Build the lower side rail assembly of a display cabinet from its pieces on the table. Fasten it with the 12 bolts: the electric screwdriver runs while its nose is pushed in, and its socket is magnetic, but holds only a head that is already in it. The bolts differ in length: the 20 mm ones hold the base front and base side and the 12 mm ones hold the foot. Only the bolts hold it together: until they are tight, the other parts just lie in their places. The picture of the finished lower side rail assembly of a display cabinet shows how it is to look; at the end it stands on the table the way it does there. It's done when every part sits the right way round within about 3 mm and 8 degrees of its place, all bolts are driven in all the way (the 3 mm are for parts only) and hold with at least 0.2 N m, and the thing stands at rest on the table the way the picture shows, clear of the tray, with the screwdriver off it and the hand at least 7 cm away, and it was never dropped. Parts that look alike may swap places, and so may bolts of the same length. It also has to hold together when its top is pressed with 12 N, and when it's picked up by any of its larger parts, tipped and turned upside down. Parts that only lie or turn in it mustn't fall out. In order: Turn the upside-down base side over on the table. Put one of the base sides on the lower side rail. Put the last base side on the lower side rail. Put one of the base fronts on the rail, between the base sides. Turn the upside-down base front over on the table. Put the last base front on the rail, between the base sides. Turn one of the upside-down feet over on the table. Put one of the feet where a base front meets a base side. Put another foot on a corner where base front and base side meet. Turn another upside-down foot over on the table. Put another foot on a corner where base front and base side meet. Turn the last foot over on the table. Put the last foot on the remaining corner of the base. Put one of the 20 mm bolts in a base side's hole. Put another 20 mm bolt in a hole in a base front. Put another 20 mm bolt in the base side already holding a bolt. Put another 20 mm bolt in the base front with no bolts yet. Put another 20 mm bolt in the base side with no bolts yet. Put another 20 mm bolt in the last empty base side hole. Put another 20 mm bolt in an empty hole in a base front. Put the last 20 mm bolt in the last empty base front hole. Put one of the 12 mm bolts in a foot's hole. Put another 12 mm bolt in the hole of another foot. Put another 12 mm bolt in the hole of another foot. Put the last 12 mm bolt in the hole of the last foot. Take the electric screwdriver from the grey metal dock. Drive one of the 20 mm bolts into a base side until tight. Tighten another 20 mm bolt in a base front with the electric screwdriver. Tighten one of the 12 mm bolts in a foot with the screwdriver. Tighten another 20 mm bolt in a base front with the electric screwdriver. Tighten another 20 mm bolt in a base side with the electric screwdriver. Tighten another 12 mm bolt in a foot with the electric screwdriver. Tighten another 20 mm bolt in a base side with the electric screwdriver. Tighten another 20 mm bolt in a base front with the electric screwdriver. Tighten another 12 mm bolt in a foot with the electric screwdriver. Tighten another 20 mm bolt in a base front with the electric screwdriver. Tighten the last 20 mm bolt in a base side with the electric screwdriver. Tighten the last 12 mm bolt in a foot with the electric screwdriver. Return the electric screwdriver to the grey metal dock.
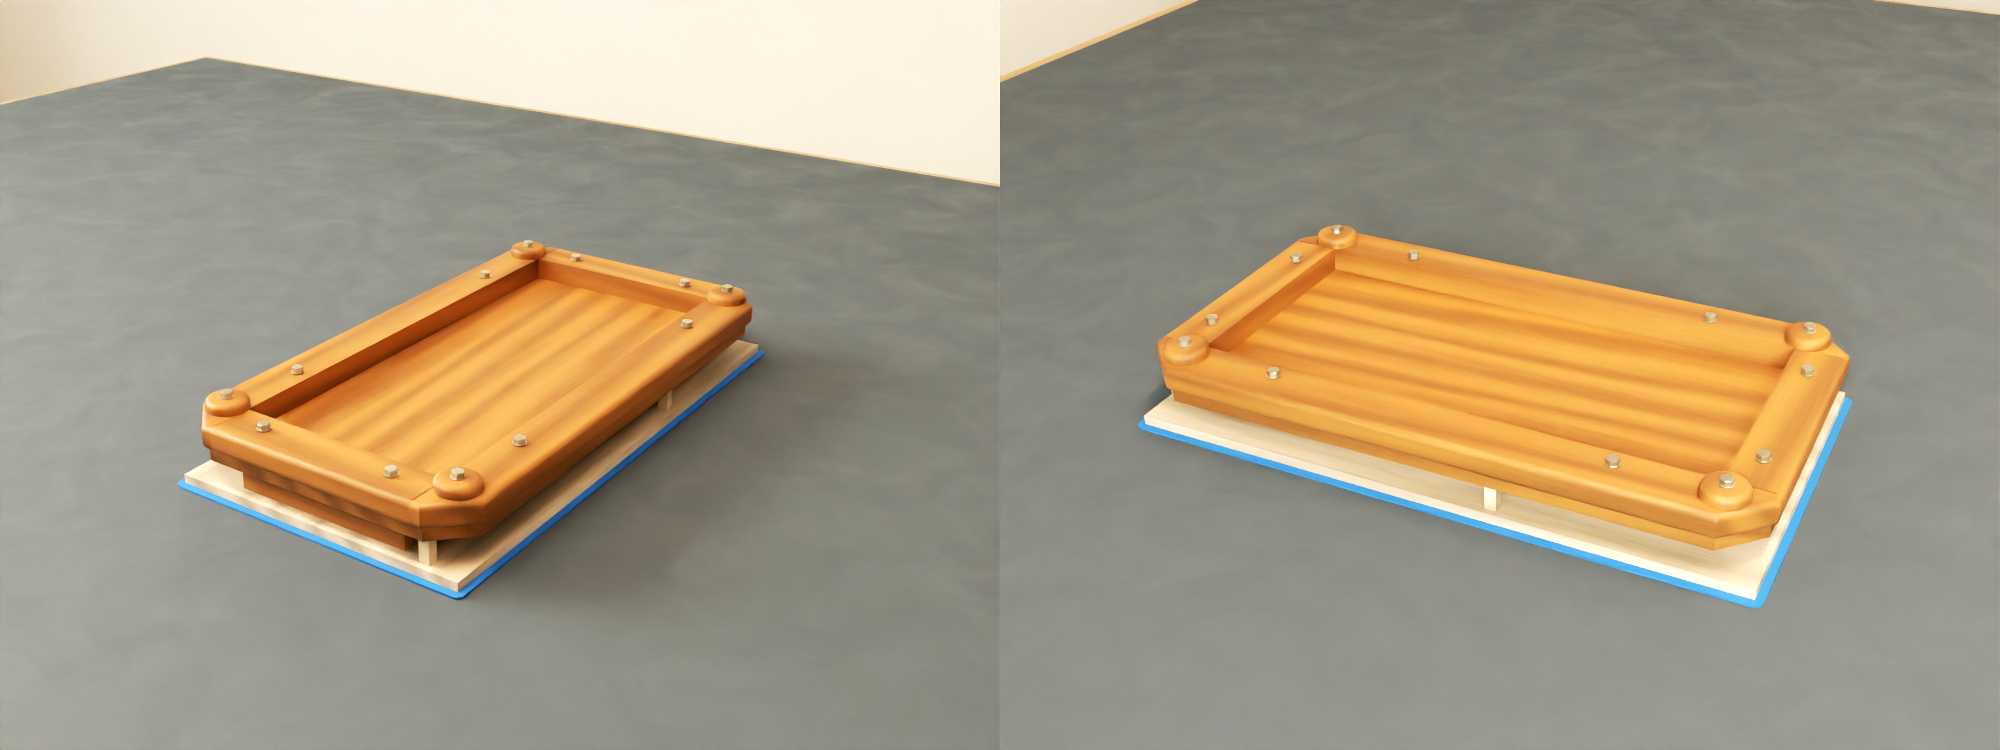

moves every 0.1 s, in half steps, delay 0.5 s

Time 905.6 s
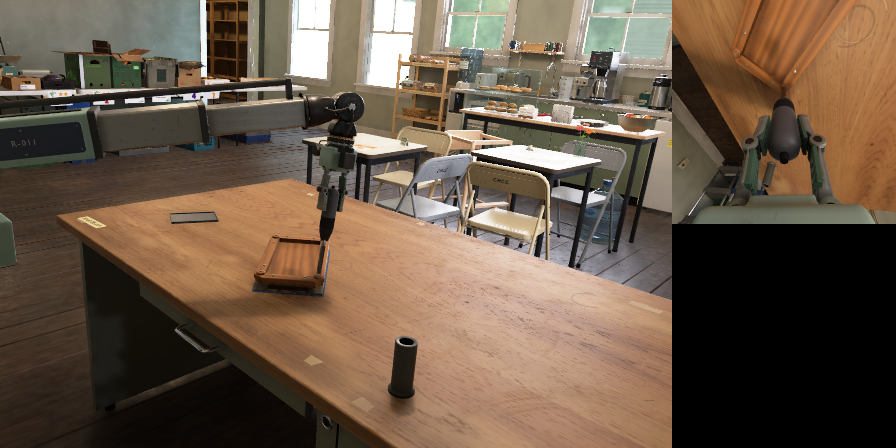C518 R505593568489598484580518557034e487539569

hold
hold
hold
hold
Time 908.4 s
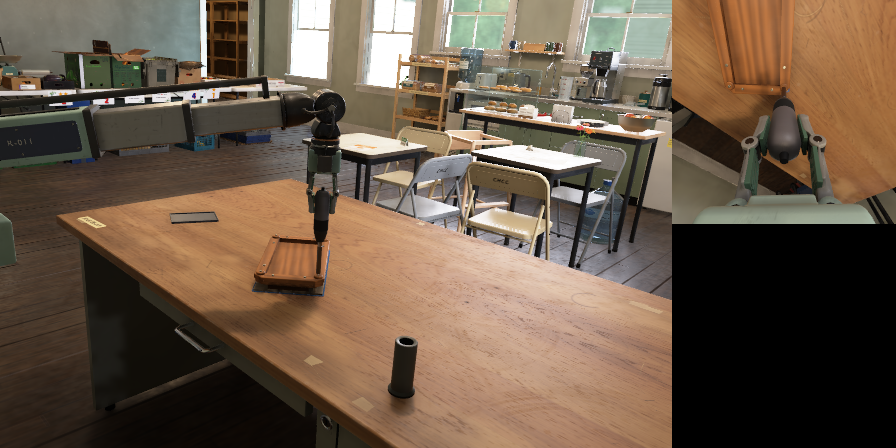C518 R501592561500600500600500506034e476538555

hold
hold
hold
hold
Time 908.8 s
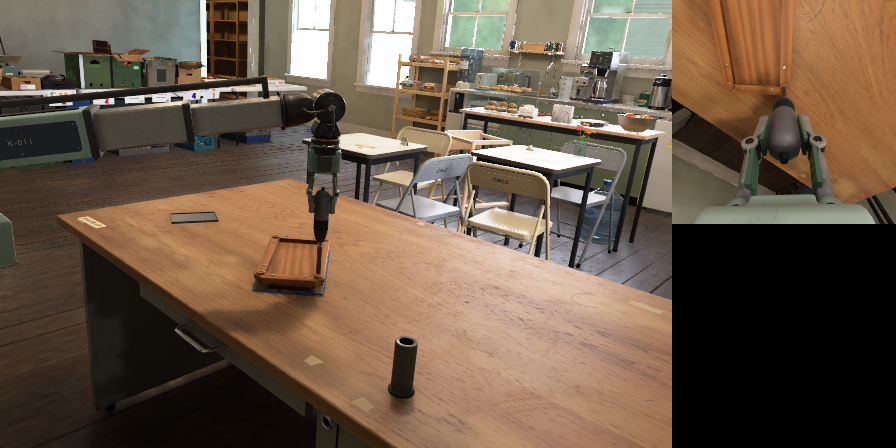C518 R501592561500600500600500506034e476538555

hold
hold
hold
hold
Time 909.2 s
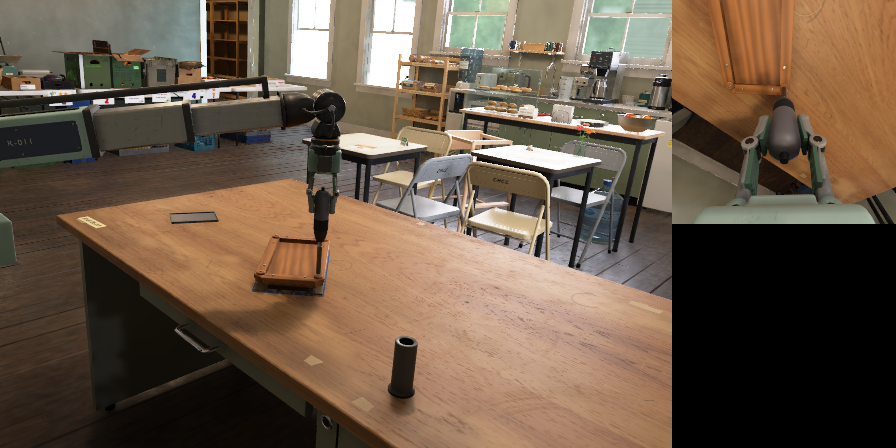C518 R501592561500600500600500506034e476538555

R500502500
R500500500
hold
hold
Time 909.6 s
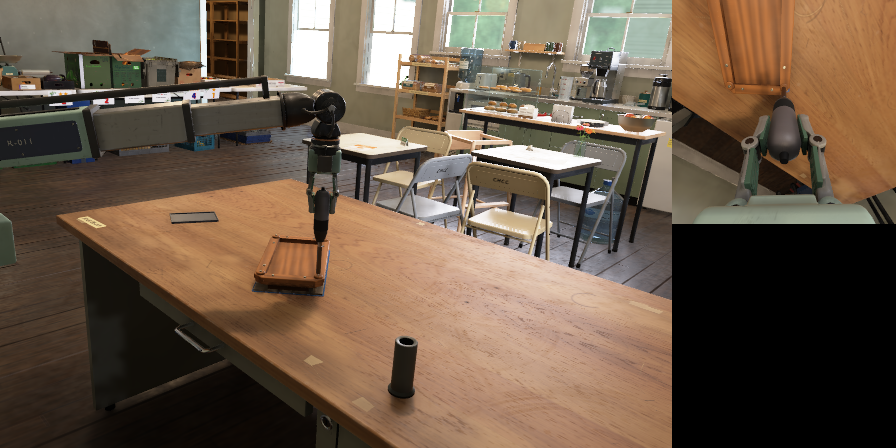C518 R501592561500600500600500506034e476538555

hold
hold
hold
hold
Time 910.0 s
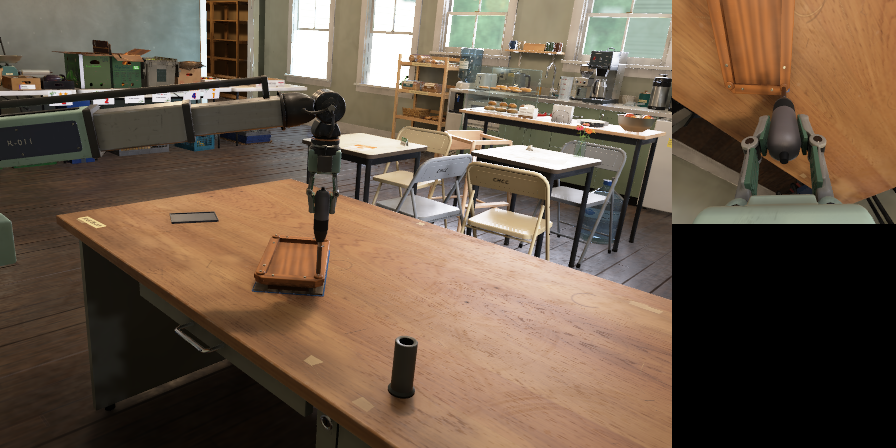C518 R501592561500600500600500506034e476538555

hold
hold
hold
hold
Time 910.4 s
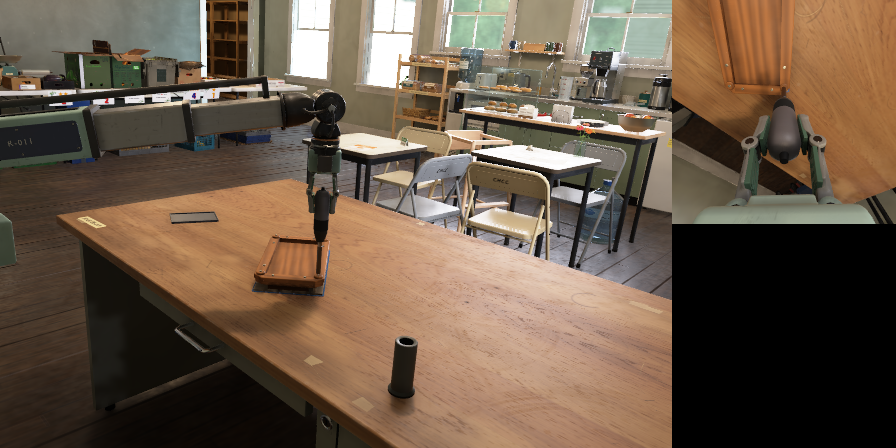C518 R501592561500600500600500506034e476538555

hold
hold
hold
hold
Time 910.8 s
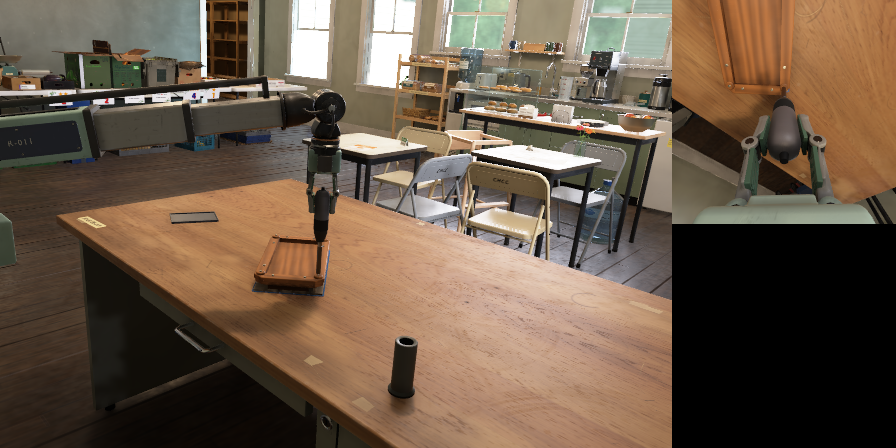C518 R501592561500600500600500506034e476538555

hold
hold
hold
R500504500
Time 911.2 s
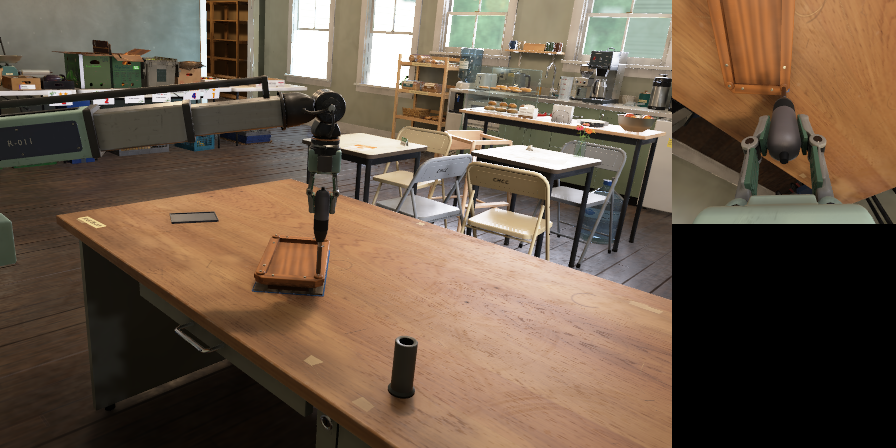C518 R501592561500600500600500506034e476538555

R500510500
R500512500
R500514500
hold
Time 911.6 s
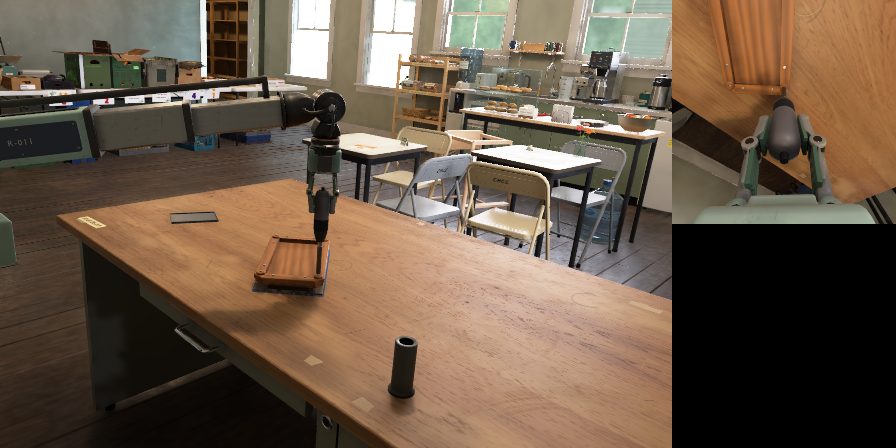C518 R501592561500600500600500506034e476538555

R500512500
R500512500
R500514500
R500514500
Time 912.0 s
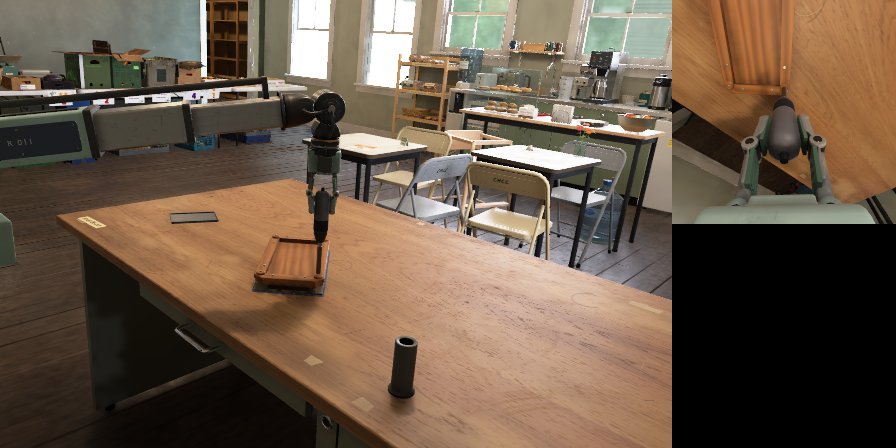C518 R501592561500600500600500506034e476539555

R502516501
hold
R503516500
hold
